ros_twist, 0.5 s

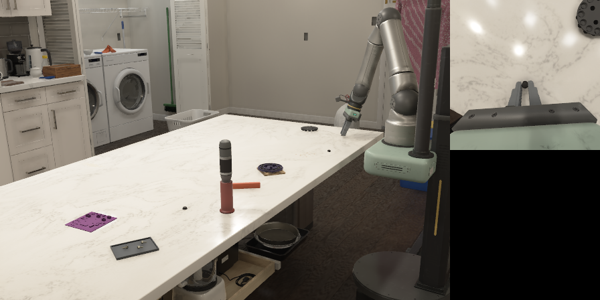R 377 -218 25, 29 18 -94, 54 -84 0, 13. Base. Camera -461 1952 604, 56 -78 -28, -82 -57 -3

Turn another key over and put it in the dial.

twist: {linear: {x: 0.000, y: 0.000, z: 0.007}, angular: {x: 0.00, y: 0.01, z: 0.01}}
gripper: {position: 0.010}
cmd_vel: {linear: {x: 0.000, y: 0.000}, angular: {z: 0.000}}
